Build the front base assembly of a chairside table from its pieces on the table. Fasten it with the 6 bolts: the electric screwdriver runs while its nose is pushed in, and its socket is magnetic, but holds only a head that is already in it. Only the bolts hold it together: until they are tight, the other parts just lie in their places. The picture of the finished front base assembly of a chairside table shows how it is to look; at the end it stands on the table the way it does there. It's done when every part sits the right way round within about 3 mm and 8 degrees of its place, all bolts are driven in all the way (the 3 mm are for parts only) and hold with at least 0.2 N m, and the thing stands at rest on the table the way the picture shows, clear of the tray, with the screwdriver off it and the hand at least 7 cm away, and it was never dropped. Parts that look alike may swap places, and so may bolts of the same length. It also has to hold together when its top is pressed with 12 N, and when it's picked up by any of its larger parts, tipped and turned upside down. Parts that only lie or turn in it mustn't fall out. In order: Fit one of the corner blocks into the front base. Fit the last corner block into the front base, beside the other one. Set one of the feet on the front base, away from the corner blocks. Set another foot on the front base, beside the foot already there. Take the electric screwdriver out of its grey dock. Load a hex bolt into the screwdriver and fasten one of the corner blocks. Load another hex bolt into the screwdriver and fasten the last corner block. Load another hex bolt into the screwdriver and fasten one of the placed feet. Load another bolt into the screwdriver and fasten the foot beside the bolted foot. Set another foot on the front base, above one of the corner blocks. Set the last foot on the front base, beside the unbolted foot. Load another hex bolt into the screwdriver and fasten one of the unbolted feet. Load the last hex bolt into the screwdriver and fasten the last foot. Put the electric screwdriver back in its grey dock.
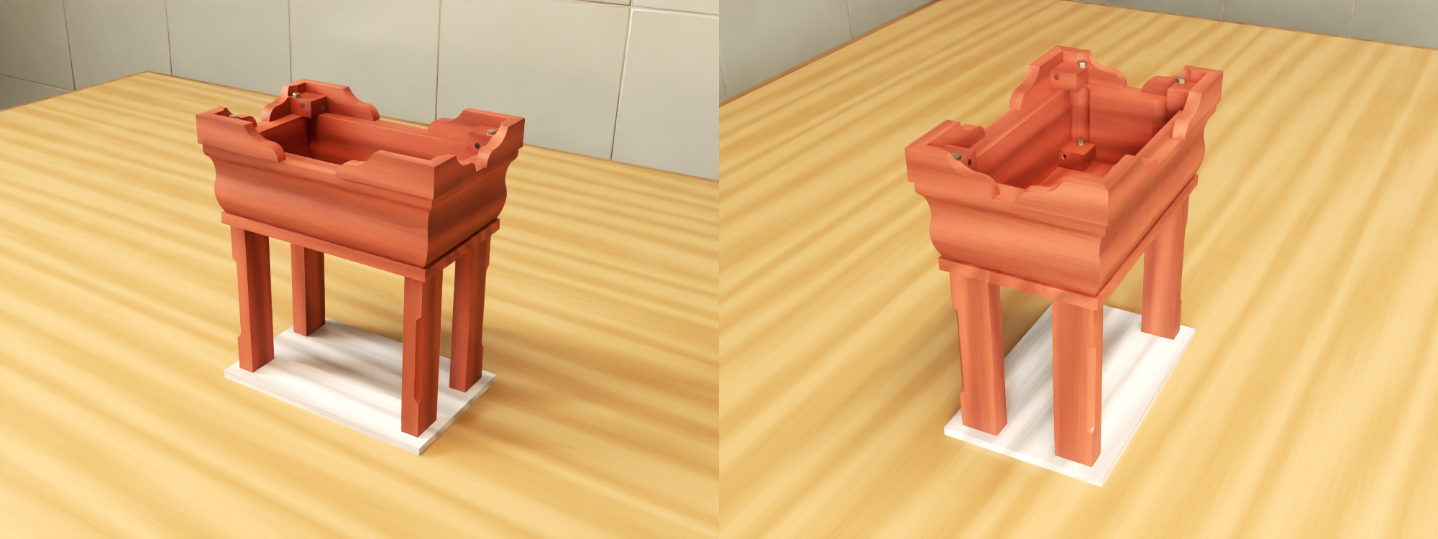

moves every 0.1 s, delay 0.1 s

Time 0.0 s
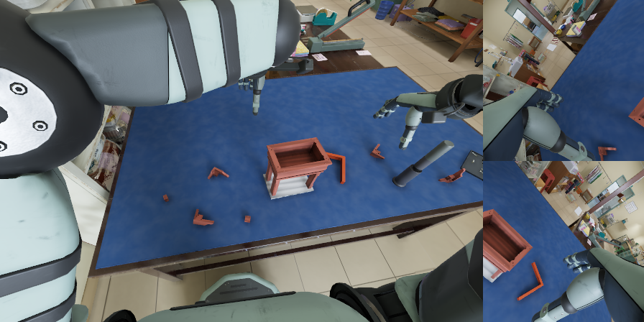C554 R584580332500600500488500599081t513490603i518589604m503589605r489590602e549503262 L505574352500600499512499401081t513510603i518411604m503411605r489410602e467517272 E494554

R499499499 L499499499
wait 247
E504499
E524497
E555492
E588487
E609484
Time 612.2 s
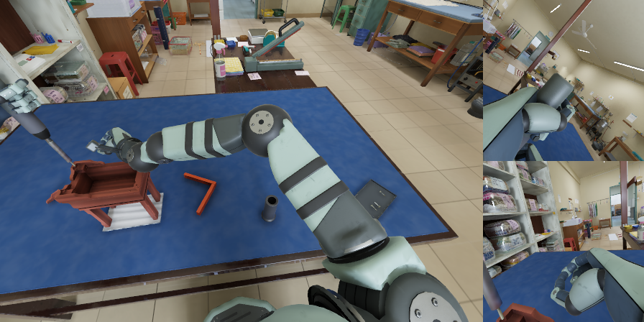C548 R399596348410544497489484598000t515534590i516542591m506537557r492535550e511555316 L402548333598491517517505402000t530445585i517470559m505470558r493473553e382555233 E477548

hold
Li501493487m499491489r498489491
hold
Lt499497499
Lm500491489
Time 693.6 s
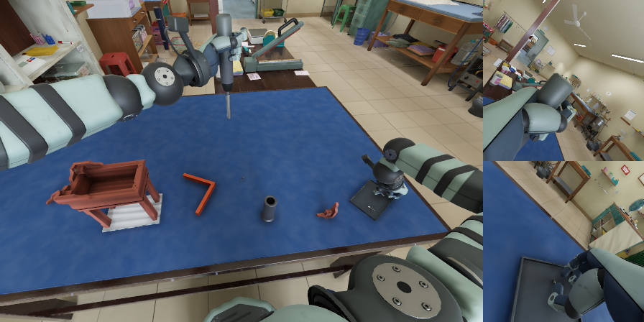C548 R625651346500599511600500506006t514527591i515553591m505536562r492534555e614575286 L503534361598493517517505402000t529447586i517470559m505470558r492473553e427530267 E477548

R499502498
Rt500499500
Rt500503500i500496500
Ri500495500
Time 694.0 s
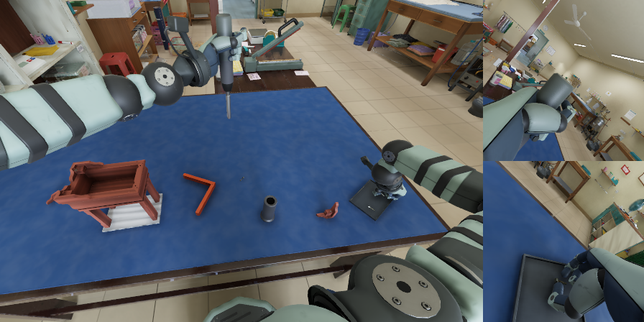C548 R625652346500599511600500506005t515527590i515553591m505536562r492534555e614576287 L503534361598493517517505402000t529447586i517470559m505470558r492473553e427530267 E477548

Rt500503500
Rt500503500i501495500
Ri501495500
Rt500503500
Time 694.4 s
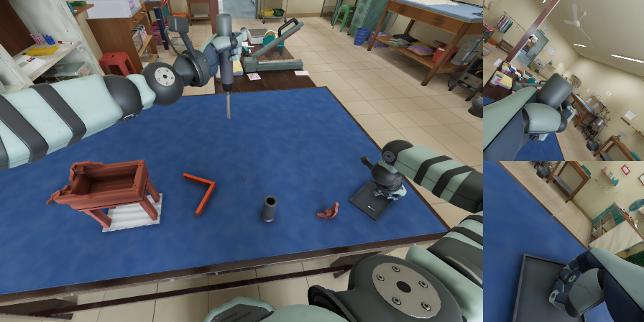C548 R625652346500599511600500506000t515530590i515548592m505536562r492534555e614576287 L503534361598493517517505402000t529447586i517470559m505470558r492473553e427530267 E477548

Rt500503500i500496500
Rt500503500 Li501493488
R500500499t500500499i500499499
Rt501502498i501497498m500500498r500500499
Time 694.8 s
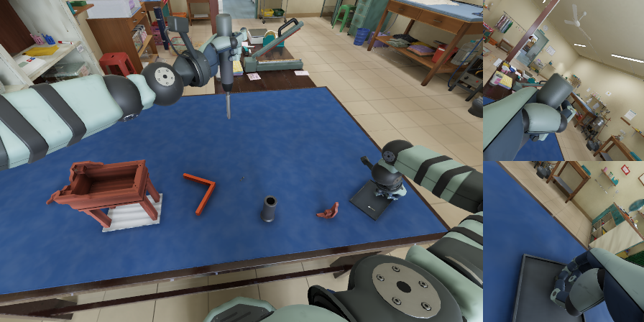C548 R625652346500599511600500506000t515533591i516544592m505536562r492534555e614576287 L503534361598493517517505402000t529447586i517470559m505470558r492473553e427530267 E477548

Rm500500497r500500497
Rt501504498i501496498
Rt500503499m500500498
Rm500500498r500500498
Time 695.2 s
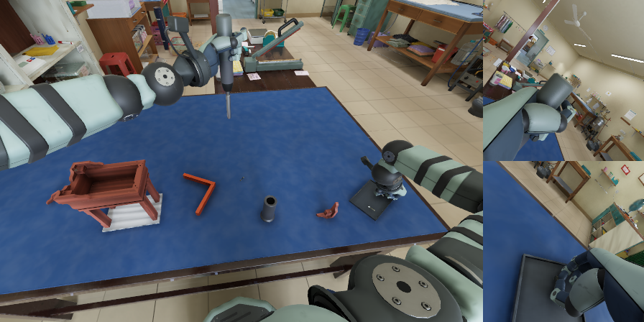C548 R625652346500599511600500506000t515533589i517543591m505536560r492534553e614576287 L503534361598493517517505402000t529447586i516470559m505470558r492473553e427530267 E477548

hold
hold
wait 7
R499499499
R499495499t501503499m500500499r500501500
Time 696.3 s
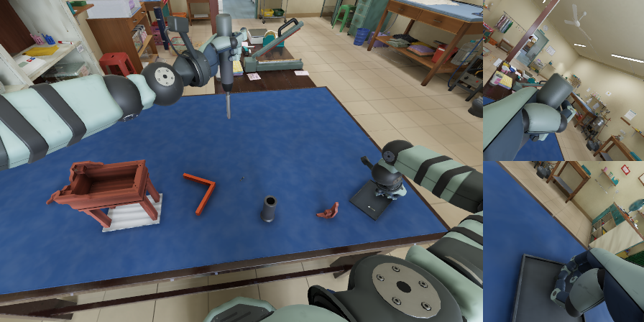C548 R625652346500599511600500506000t515533589i517543591m505536558r492534551e614576287 L503534361598493517517505402000t529447586i516470559m505470558r492473553e427530267 E477548

R500492498r500501499
R500490497m500500498e500491500
R498489497r500501498e498486502 Li502492489e501502501
R495490499i500497499m500501498e497485505
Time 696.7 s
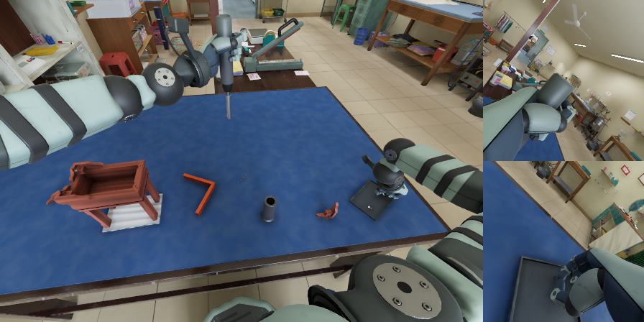C548 R625651346500599511600500507000t515532590i517543591m505536557r492535550e614575286 L503535361598493517517505402000t529447586i516470559m505470558r492473553e427530267 E477548

R491484501500499501500i500498499e496482506 Le503505500
R489486502
R488487501500498501500e496488504
R485484501501497503500t500502499m500500501r500499501
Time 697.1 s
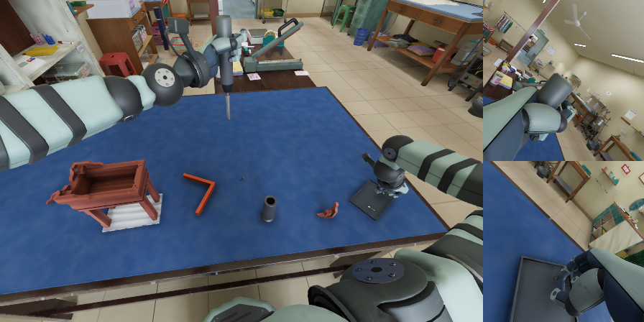C548 R623646346499599511600501507000t515532590i517543591m505537555r492536549e613569287 L503534361598493517517504402000t529447586i517470559m505470558r492473553e427530267 E477548

R474482501502494507500
R465478503503490512500
R460479503503487516500
R458481502504485519500
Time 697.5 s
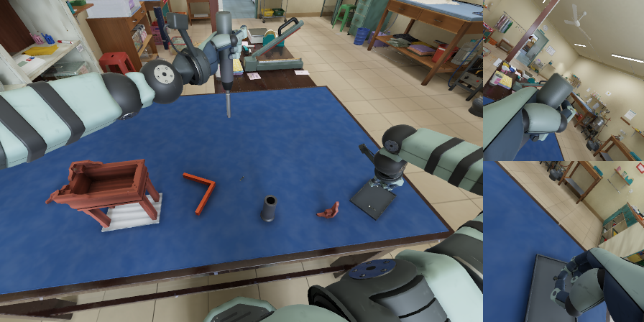C548 R612638348487598513598511516000t515532590i517543591m505537556r492535550e613561285 L503533361598493517517505402000t529447586i517470559m505470558r492473553e427530267 E477548

R458483502505483521500
R459485502505483521500
R460488503505483521500e503494485 Li501492488
R462490504504482521500
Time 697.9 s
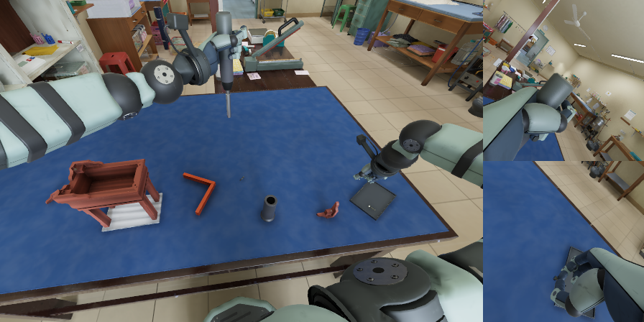C548 R592630349456589512584536540000t515533590i517543591m505537556r492535550e615555276 L503533361598493517517505402000t529447586i517470559m505470558r492473553e427530267 E477548

R463492505504482521500
R463492506505483521500
R462492504505483521500
R461493503505483521500
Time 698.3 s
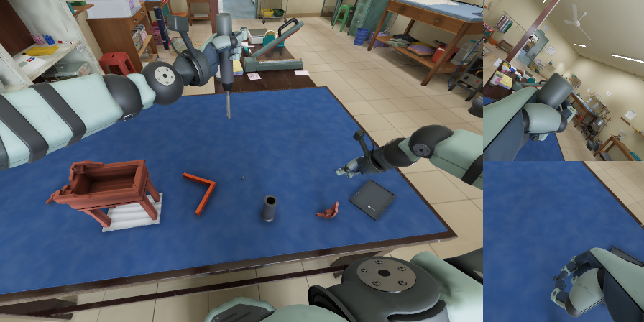C548 R575627351429570501556555562000t515533590i517543591m505537556r492535550e616557273 L503534361598493517517505402000t529447586i517470559m505470558r492473553e427530267 E477548

R460494505505483521500
R460495505505483521500
R460495505505483521500
R460494504505484521500
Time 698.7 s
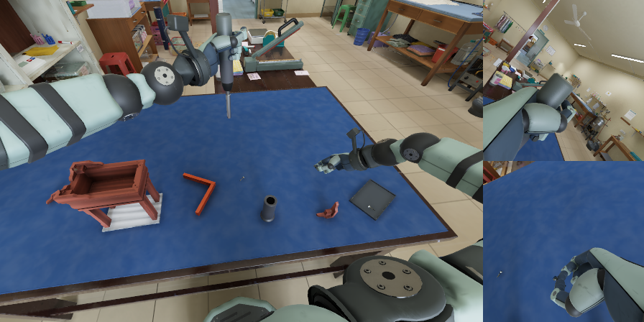C548 R557623352412545484518563576000t515533590i517543591m505537556r492535550e617564277 L503534361598493517517505402000t529447586i517470559m505470558r492473553e427530267 E477548

R460494503505484521500
R460494504505483520500
R459495505505483520500
R458496505504483521500
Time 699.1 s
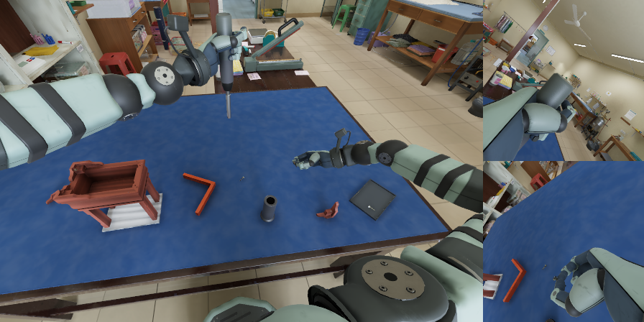C548 R539620354409518462478556580000t515533590i517543591m505537556r492535550e614575288 L503534361598493517517505402000t529447586i517470559m505470558r492473553e427530267 E477548

R457494505504483521500
R456493505505484520500e468537535
R454492504505484520500
R452492503504484520500
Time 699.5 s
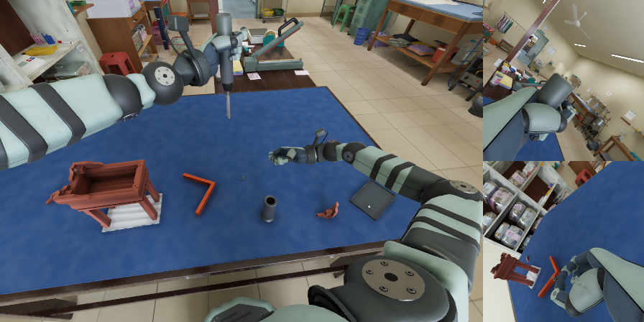C548 R520618356420494440442539572000t515533590i517543591m505537556r492535550e603590302 L503534361598493517517505402000t529447586i517470559m505470558r492473553e427530267 E477548

R450490504505484520500
R451490504504485518500
R455489503503488515500
R463489501502492510500
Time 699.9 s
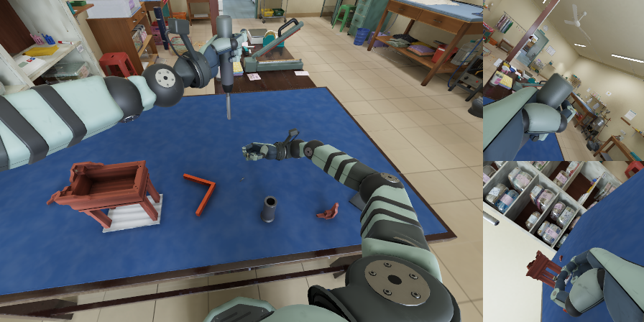C548 R500614357442477422418514556000t515533590i517543591m505537556r492535550e580601317 L503535361598493517517505402000t529447586i517470559m505470558r492473553e427530267 E477548

R474490500501496505500t501502500
R486493500 Lr500489491
R495496499
Ri500497498
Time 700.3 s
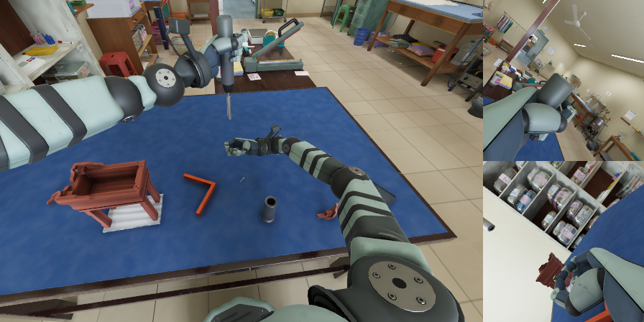C548 R489611358451473417413504550000t515533590i517543592m505537556r492535550e568602322 L504535361598493517517505402000t529447586i517470559m505470558r492473553e428530267 E477548

hold
hold
Lr499489491
Rt500502499
